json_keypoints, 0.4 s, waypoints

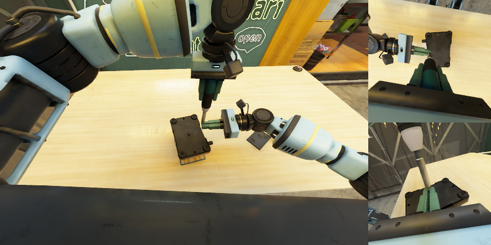R 468 -68 172, 0 98 -20, 100 0 0, 4. L 469 -59 326, 0 0 -100, 0 100 0, 32. Base. Camera 173 3 577, 60 2 -80, 4 -100 0
{"right": {"points": [467.9, -185.7, 196.3, 456.0, -68.2, 172.2, 479.6, -68.1, 172.3]}, "left": {"points": [468.1, -58.6, 446.3, 468.5, -33.0, 326.3, 468.6, -84.7, 326.4]}, "base": [0.0, 0.0, 0.000]}

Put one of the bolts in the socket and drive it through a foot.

{"right": {"points": [467.8, -185.7, 196.6, 457.6, -68.2, 172.5, 477.6, -68.1, 172.6]}, "left": {"points": [468.0, -58.6, 439.5, 468.7, -48.8, 319.5, 468.8, -68.8, 319.5]}, "base": [0.0, -0.2, 0.000]}
